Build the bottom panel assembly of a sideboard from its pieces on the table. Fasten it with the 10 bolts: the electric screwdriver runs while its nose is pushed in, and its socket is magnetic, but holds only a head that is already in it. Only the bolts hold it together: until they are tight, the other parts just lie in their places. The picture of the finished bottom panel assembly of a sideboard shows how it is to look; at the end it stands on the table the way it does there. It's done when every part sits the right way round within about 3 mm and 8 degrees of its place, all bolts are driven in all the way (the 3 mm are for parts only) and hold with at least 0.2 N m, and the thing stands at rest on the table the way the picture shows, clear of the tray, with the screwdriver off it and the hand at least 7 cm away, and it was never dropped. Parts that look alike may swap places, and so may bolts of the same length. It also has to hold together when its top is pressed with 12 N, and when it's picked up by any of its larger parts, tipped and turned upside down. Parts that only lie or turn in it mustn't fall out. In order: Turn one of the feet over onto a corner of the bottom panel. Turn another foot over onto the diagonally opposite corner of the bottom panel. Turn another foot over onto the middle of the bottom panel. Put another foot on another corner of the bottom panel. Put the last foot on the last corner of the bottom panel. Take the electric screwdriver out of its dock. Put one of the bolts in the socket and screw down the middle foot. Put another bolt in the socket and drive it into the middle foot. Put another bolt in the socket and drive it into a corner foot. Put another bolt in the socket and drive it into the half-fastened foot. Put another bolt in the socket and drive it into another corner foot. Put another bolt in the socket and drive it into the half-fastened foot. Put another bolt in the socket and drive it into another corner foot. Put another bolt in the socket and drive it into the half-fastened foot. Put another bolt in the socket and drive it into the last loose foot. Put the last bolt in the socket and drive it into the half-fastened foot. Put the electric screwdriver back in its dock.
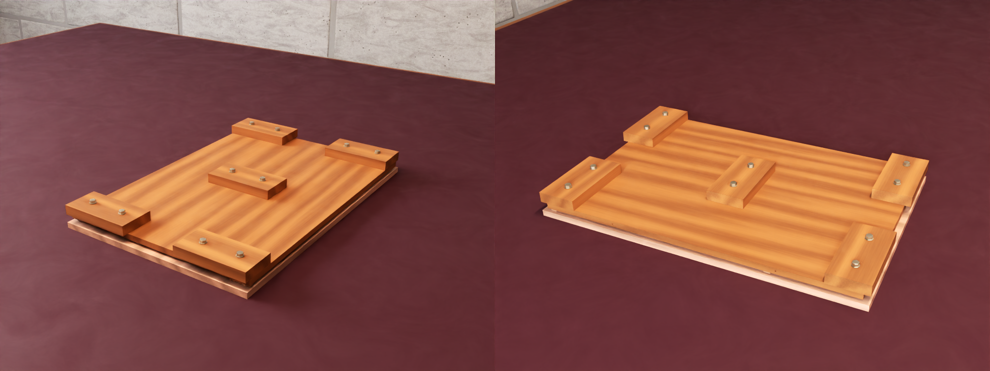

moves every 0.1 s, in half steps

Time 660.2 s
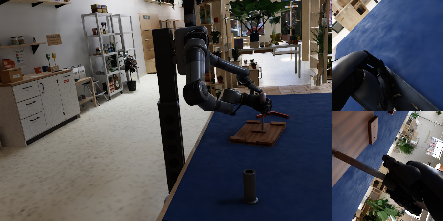C514 R621608611558531424578505562000t566596578i524536581m506531571r488527566e525566564 L654642792500600501412500547000t517460606i524448608m506456572r487460564e561547790

Lt501498500i500503499m500500497r500500497
Lm500500497r500500497
R498508501 Lm500500497r500499498
Li500503498e488522492
Lr500499499
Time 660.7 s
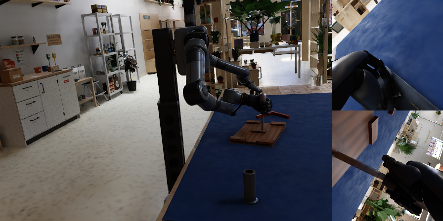C514 R621608611558531424578505562000t566596578i524536581m506531571r488527566e525566564 L654642792500600501412500547000t517460607i524448609m506456568r487459561e560548789

R498508501 Lm500500499
Lt501498499
Rr500503493
hold
R498508501
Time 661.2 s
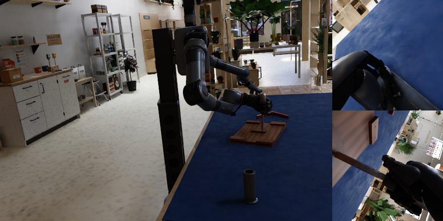C514 R621608611558531424578505562000t566596578i524536581m506531571r488527566e525566564 L654641792500600501412500547000t517460607i524448609m506456568r487458560e560549788

hold
hold
hold
R498508501
hold
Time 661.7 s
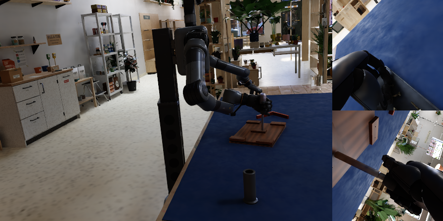C514 R621608611558531425578505562000t567596579i524537581m506531572r488528566e525566564 L654641792500600501412500547000t517460607i524448609m506456568r487458560e560549788

hold
hold
hold
R497508499
hold
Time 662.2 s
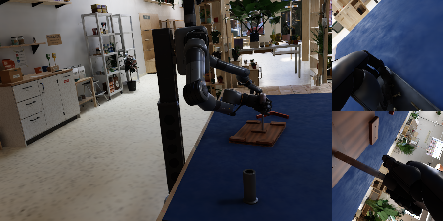C514 R621608611558531425578505562000t566596579i524536581m506530571r488527566e525566564 L654641793500600501412500547000t517460607i524448609m506456568r487458560e560549788

hold
hold
R498508501
hold
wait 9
Lt502498499
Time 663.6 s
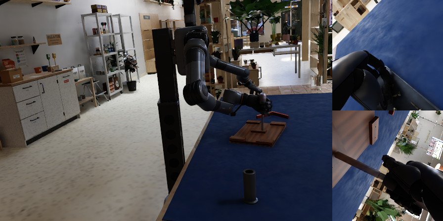C514 R621608611558531424578505562000t566596579i524536581m506530571r488527566e525566564 L654641792500600501412500547000t517460607i524448609m506456568r487458560e560549788

hold
hold
hold
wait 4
L500500500
R498506501 L500496500
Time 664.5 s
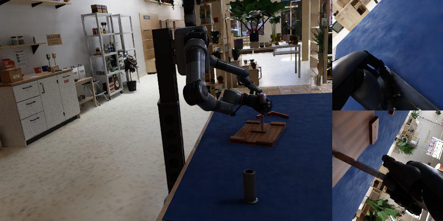C514 R621608611558531424578505562000t566596579i524536581m506530571r488527566e525566564 L654641792500600501412500547000t517460607i524448609m506456568r487458560e560549789

R499504503 L500488500
R497502503 L501480502
R498500507494500502500 L503474501
R501498513491500504500 L502472499
R504498522482500505500 L500478500
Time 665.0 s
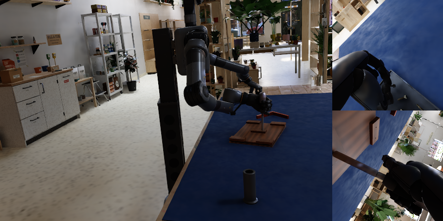C514 R622607612557528423578510562000t566596579i524536581m506530571r488527566e525567565 L655635793500600501412500547000t517460607i524448609m506456568r487458560e558546791

R505500530475500507500 L500486500
R507502534474500510500
R506504532474500510500
R506506532473500508500
R504506533474500510500
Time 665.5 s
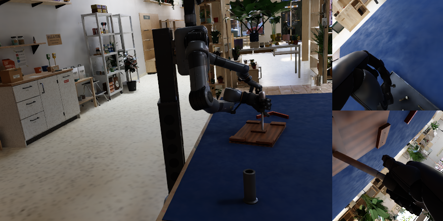C514 R624606620556511418576530557000t566596579i524536581m506530571r488527566e531575573 L654634793500600501412500547000t517460607i524448609m506456568r487458560e558545791

R504504528478500509500
R504504522483502506500
R502500512
R500496504499500503500
R498492501
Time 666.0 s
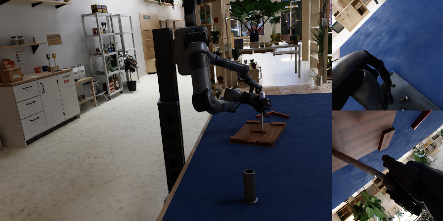C514 R624606624556504417575540553000t566596578i524536581m506530571r488527566e534578579 L655634793500600501412500547000t517460607i524448609m506456568r487458560e557545791

R497488499
R499490498
R500494500
R500496500
hold
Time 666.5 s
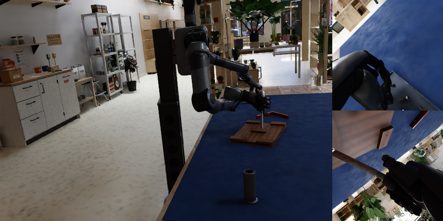C514 R624604623556504417575539553000t566596578i524536581m506530571r488527566e534578578 L655634793500600501412500547000t517460607i524448609m506456568r487458560e557545791

hold
hold
hold
hold
hold
hold
hold
hold
hold
hold
hold
hold
hold
hold
hold
hold
hold
hold
hold
hold
hold
hold
Lt501498500
hold
hold
Lt501498499
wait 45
Li500504497
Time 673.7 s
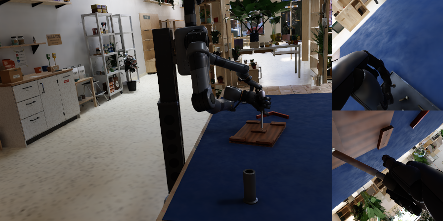C514 R624604623556504417575539553000t566596578i524536581m506530571r488527566e534578578 L655634793500600501412500547000t517460607i524448609m506456568r487458560e558545791

hold
hold
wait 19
Lt500498500
hold
hold
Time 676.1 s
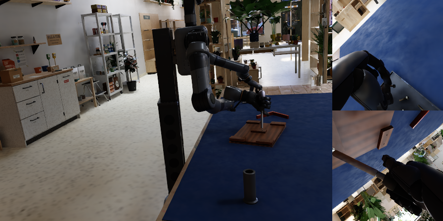C514 R624604623556504417575539553000t566596578i524536581m506530571r488527566e534578578 L655634793500600501412500547000t517460607i524448609m506456568r487458560e558545791

hold
hold
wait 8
R500496500 L499498496498500501500
R501490502 L498496488495498504500
R505478507502498499500 L497494475490496506500
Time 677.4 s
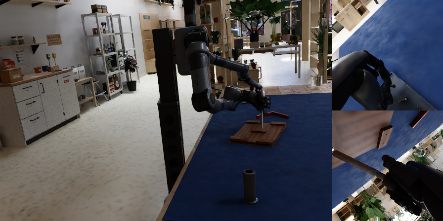C514 R624603623556504417575540553000t566596578i524536581m506530571r488527566e534578578 L654634791499600499412500547000t517460607i524448609m506456568r487458560e558545791

R511462517504496500500 L495490459482494509500
R518452530508494499500 L494488445477490513500
R526450546513490499500e528506513 L494484434472488517500
R532452563516484498500 L492484428469488518500
R536454578518482497500 L490486424468488517500
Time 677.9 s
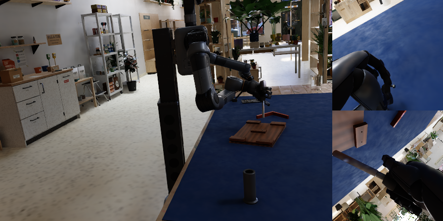C514 R630592634563510423571534562000t566596578i524536581m506530571r488527566e539580582 L653630776488596477408498539000t517460607i524448609m506456568r487458560e558545791

R538456584519480499500 L489488425469488518500
R538454584521478498500 L488484423469488520500e504502499
R540454583521478498500 L486482420469490520500t501498499
R543456584521480498500 L486484420470490522500
R541458585521480498500 L486486420470490522500
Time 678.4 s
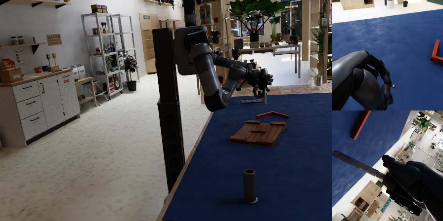C514 R641581657575521438559520578000t566596578i524536581m506530571r488527566e551583593 L649626754475582449405491530000t517460607i524449609m506456568r487458560e558546790

R538458584521478498500e550498536 L485484422470492522500
R536462576518480497500 L486484424473492523500
R534470566516482498500 L487486421473494525500
R528484551515486499500 L489488421473494525500e515516488
R521496537511490500500 L487488421471494526500
